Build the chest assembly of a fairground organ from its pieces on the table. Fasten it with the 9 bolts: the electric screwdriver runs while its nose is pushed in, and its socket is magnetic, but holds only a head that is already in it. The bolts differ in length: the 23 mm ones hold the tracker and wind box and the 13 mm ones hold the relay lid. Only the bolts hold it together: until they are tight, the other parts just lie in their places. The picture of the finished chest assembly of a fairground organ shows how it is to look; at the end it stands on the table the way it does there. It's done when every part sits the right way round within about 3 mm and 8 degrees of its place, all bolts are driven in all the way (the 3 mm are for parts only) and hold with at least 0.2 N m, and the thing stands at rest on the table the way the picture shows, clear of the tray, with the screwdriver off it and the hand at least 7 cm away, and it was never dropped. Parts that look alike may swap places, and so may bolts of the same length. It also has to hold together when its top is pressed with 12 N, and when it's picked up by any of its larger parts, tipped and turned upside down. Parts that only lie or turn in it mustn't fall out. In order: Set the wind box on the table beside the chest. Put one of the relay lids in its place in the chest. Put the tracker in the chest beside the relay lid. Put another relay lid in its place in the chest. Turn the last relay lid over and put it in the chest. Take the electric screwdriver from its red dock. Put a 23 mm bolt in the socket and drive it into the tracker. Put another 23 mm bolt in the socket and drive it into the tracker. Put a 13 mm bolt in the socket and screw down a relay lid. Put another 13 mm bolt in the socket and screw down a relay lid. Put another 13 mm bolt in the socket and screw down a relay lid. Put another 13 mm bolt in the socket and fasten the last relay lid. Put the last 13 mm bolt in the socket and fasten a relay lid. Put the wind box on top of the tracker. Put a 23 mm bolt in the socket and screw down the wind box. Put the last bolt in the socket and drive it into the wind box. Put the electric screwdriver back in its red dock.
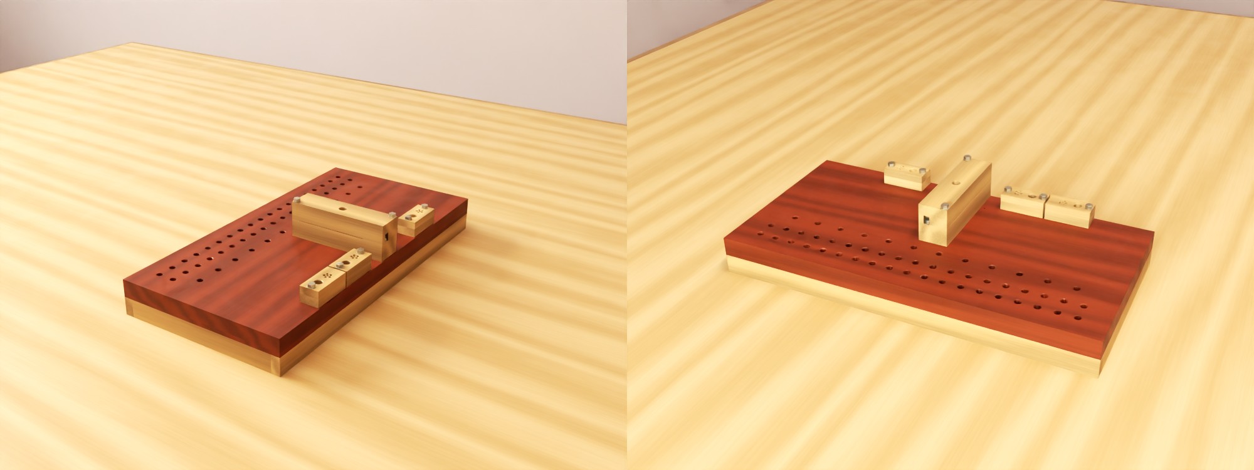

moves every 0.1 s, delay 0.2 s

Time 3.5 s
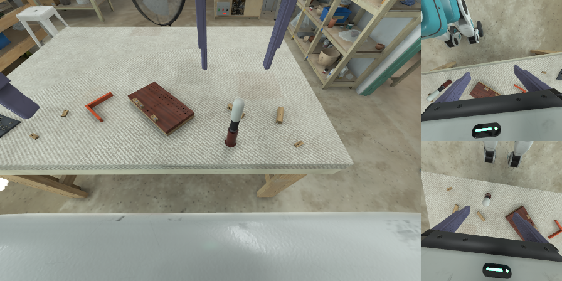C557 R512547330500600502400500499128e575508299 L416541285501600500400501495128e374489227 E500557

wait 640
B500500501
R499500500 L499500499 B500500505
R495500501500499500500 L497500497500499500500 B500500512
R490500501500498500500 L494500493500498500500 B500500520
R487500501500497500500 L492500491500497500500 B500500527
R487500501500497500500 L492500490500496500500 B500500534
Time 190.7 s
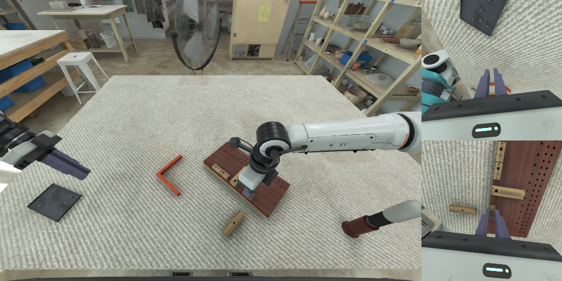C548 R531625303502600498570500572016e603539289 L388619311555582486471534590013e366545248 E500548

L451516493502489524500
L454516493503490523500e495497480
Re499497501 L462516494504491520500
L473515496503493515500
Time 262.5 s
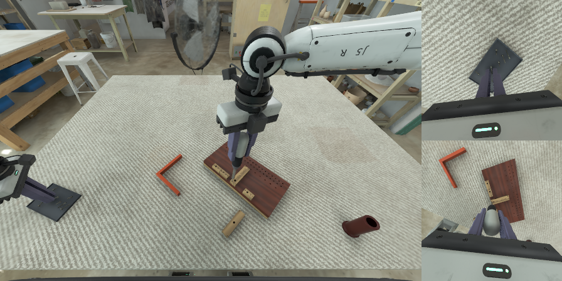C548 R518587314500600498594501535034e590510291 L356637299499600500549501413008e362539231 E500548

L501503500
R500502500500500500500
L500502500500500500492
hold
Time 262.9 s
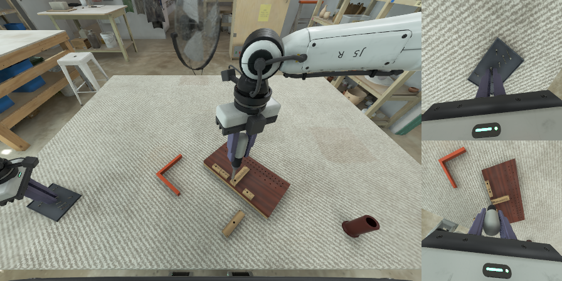C547 R518588314501600498594500535034e589510292 L356639300499600501549501413008e362540231 E500548

hold
hold
hold
hold
hold
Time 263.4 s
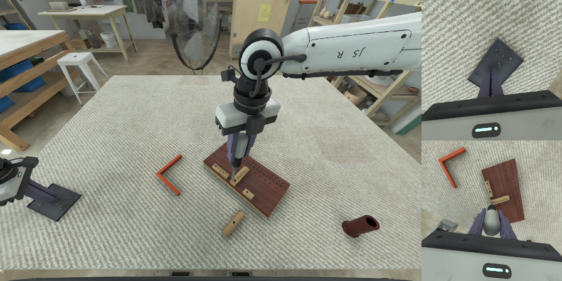C547 R518588314501600498594500535034e589510292 L356639300499600501549501413002e362540231 E500548

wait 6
R500501500
R500499500
R500497500
R500496500
hold
R500500500
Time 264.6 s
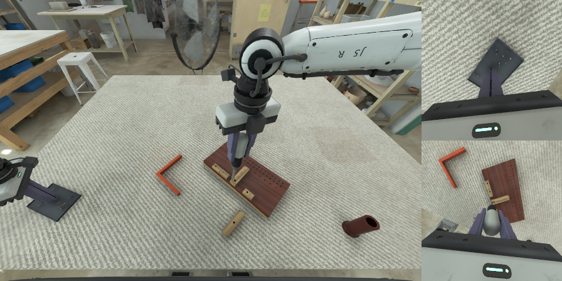C548 R518587314501600498594500535034e589510292 L356639299499600501549501413002e362540231 E500548

R500502500
R500503500
R499502500
hold
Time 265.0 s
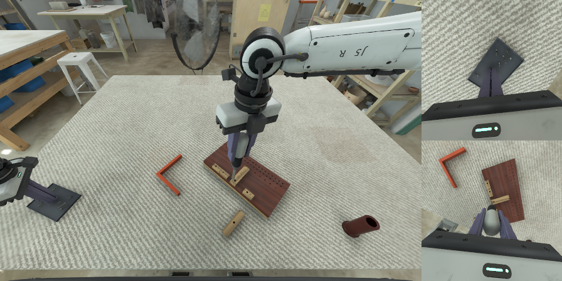C547 R518587314500600498594500535034e589510292 L356639299499600501549501413002e362540231 E500548

hold
R500499500
hold
hold
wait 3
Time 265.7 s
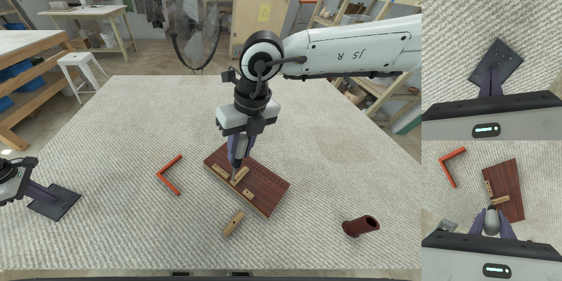C547 R518588314500600498594500535034e589510292 L356639300499600501549501413002e362540231 E500548

L500501500
R500501500 L500498500
R500502500 L500494501
R500504500 L500486500
R500506501 L501480500
R501507500 L506479501500500499500
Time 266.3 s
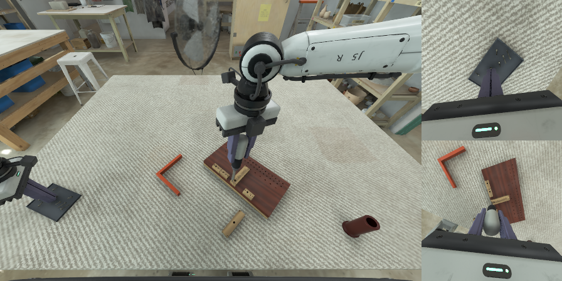C548 R518589314501600498594500535034e590510292 L356638300499600501549501413002e362539231 E500548

R500507500 L513482503500501498500
R500505500 L526487505501502496500
R500505500 L539492507501502494500
L546496509501502493500
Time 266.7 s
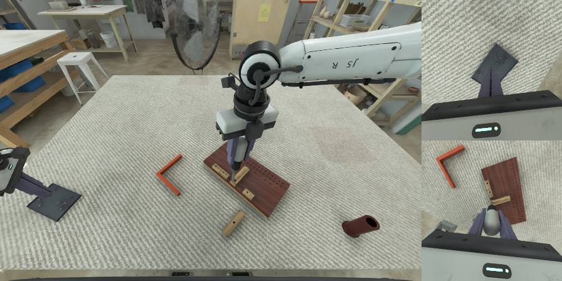C547 R518592314500600498594500535034e590512292 L360629301501600501548501412002e361537229 E500548

L548498509501502493500
L549498508501502492500
L549497509502503492500
L548497510502503493500
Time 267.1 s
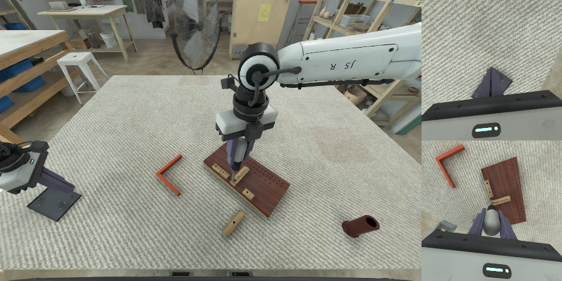C547 R518592314501600498594500535034e589512293 L380627304511599503545498411002e362538230 E500548

L549497510501502493500e502505513
L549496509502502493500
L549496509502502493500
L549498509502502493500
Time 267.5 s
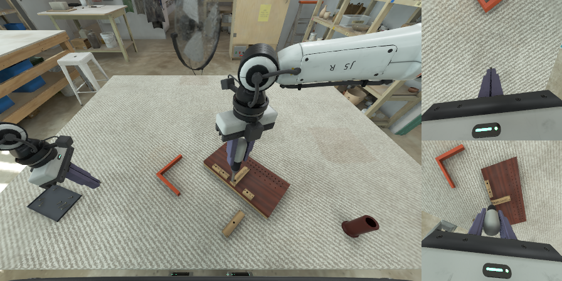C547 R518593314501600498594500535034e589513293 L402626308522598505541495409002e362542235 E500548

L549498511502503493500e505508519
L549497510502503493500
L549495509502502493500
L549495509502502493500
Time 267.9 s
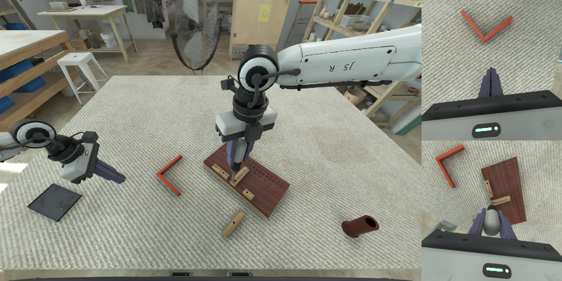C547 R518593314501600498594500535034e589512293 L424624313531595507537494407002e364545243 E500548

L549495509502502493500
L549495509502502493500e510508522
L548496508503502493500
L547495509503502493500
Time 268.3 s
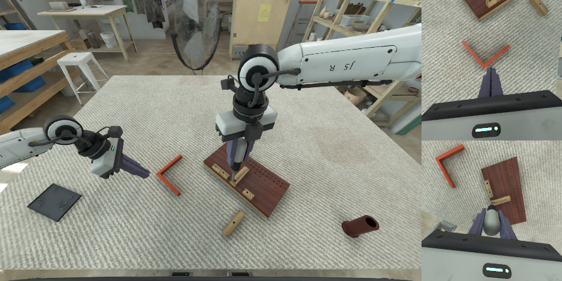C547 R518593314501600498594500535034e589512293 L446622317541591508534493406002e368550252 E500548

L548495509503502493500
L548496510503502493500
L549497510503502493500
L550496509502502493500
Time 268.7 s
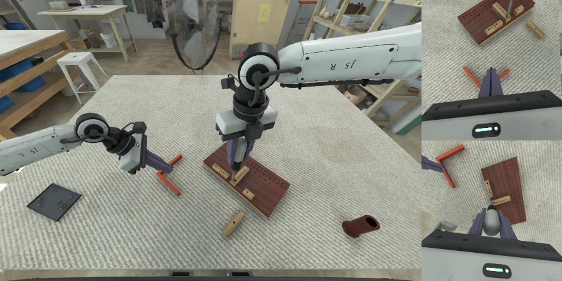C547 R518592314501600498594500535034e589512293 L467619320550586510530494405002e374554262 E500548

L550495509503502493500
L549495509503502493500e524509522
L549495509503502493500
L549495509503501493500
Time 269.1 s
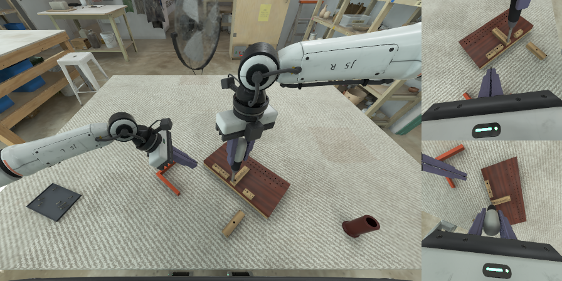C547 R518592314500600498594500535034e589512293 L489617325559580511526494404002e384560273 E500548

L548496508503501493500
L547497509503501493500
L544498509503501493500
L536502508503501495500
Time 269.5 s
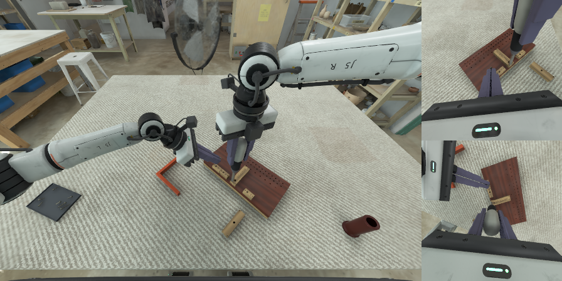C547 R518592314500600498594500535034e589512293 L510615328567573513523496403002e396564281 E500548

L527508506503501496500
L515515503
L505520501
L500520500
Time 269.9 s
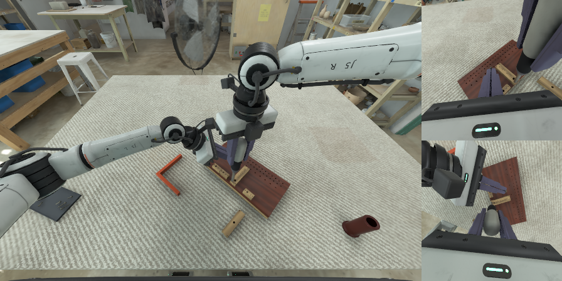C547 R518592314500600498594500535034e589512293 L525617331573567514521498402002e407569286 E500548

L499517501
L500512501
L500508501
L500506500
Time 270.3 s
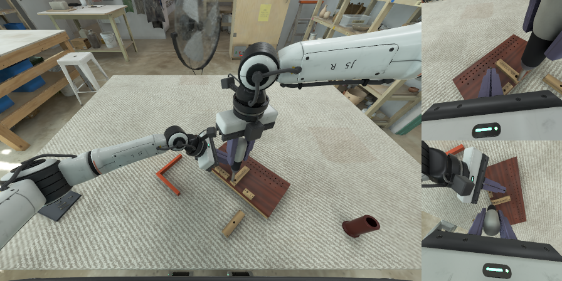C547 R518592314500600498594500535034e589512293 L525625332573567514521498402002e409573285 E500548

L500505500
L500505500
L500505500
L500504500
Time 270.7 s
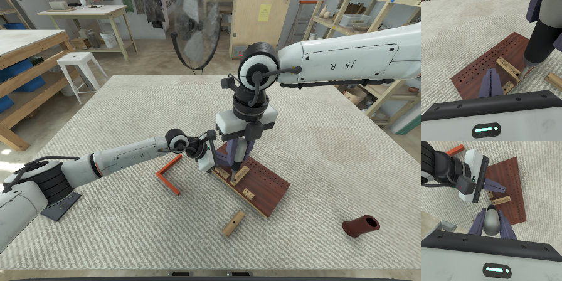C547 R518592314500600498594500535034e589512293 L525627332573567514521498402002e410574284 E500548

L500503500
hold
hold
hold
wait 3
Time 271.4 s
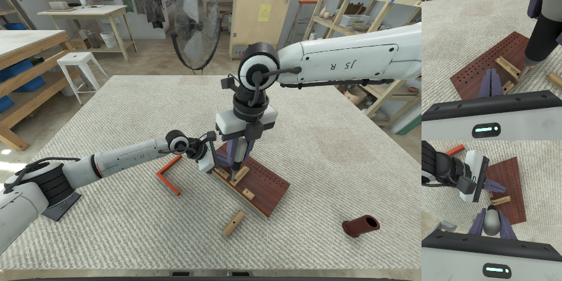C547 R518592314501600498594500535034e589512293 L525628332573567515521498402002e410575284 E500548

hold
hold
hold
R501503500
R501504500
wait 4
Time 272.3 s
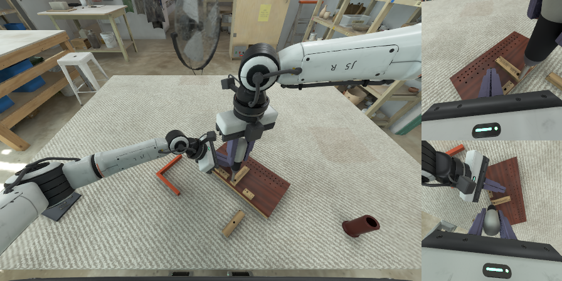C547 R518592314500600498594500535034e590512293 L525628332573567515521498402002e410575284 E500548

hold
R500504500
hold
hold
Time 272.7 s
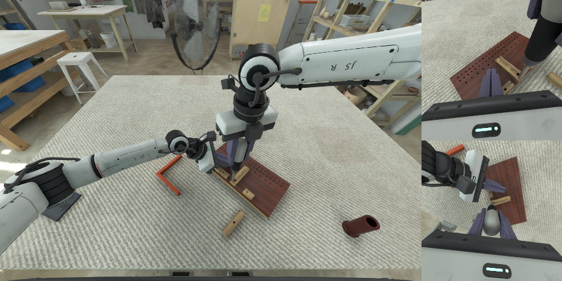C547 R518593314500600498594500535034e590512293 L525628332573567515521498402002e410575284 E500548

hold
hold
hold
hold
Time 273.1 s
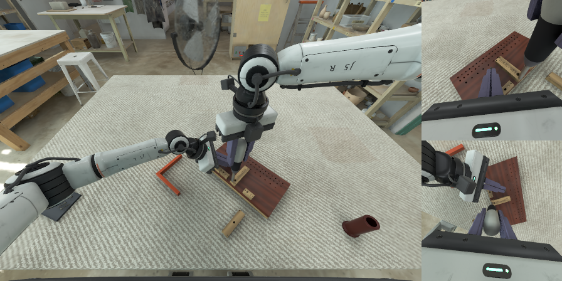C547 R518593314501600498593500535034e589512293 L525628332573567515521498402002e410575284 E500548

hold
R500504500
hold
R501504501
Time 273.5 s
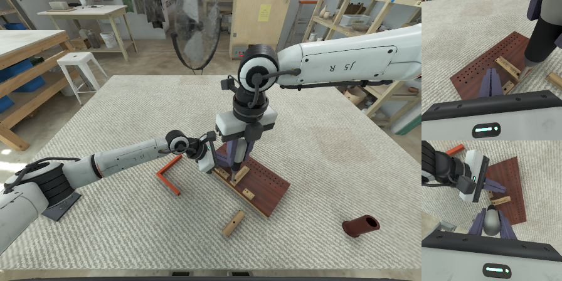C547 R518593314501600498594500535034e589512293 L525628332573567515521498402002e410575284 E500548

hold
hold
hold
hold
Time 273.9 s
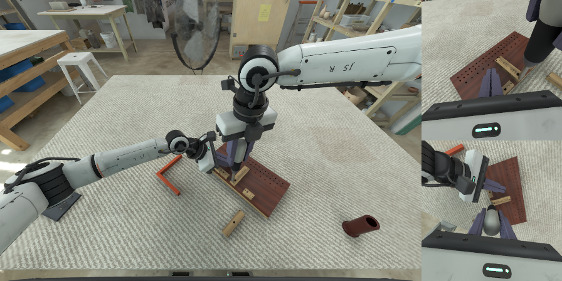C547 R518593314500600498594500535034e589513293 L525628332573567515521498402002e410575284 E500548

hold
R500503501
hold
hold
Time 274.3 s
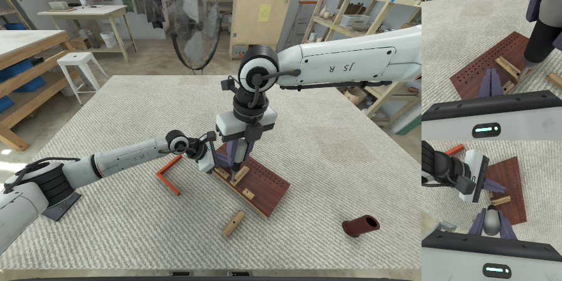C547 R518593314500600498594500535034e589513293 L525628332573567515521498402002e410575284 E500548

R501504500
hold
R501504500
hold
